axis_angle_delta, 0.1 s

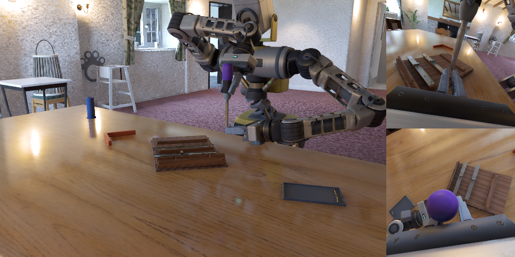R 402 79 996, 51 -10 -85, -19 -98 0, 29. L 402 96 864, 0 -99 -16, -100 0 -1, 8. Base. Camera 1312 636 1151, -77 -59 -26, -61 79 0

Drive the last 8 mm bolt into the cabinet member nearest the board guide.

right position: 0.0 0.0 0.5; rotation: 0.18 0.43 -0.89 0.1; gripper: 0.0
left position: 0.2 1.8 -0.2; rotation: 0.74 -0.65 -0.19 2.6; gripper: 0.9
